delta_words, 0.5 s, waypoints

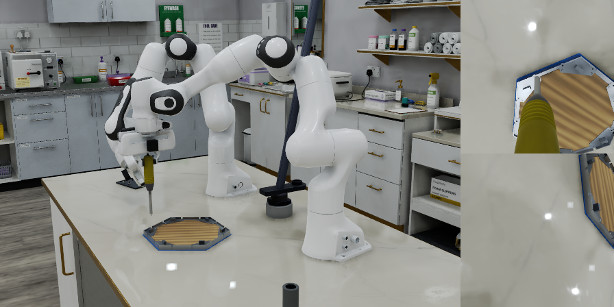R -370 620 2129, 49 65 -59, -6 -64 -76, 9. L -291 457 1822, 0 100 -1, 82 0 57, 34. Camera 707, 0 23 97, 100 2 0

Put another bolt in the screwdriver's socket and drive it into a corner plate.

R left 34 down 10 away 112 tipnear 3 ccw 31 tipleft 31 open 1 L right 1 down 16 near 16 tipaway 0 close 7
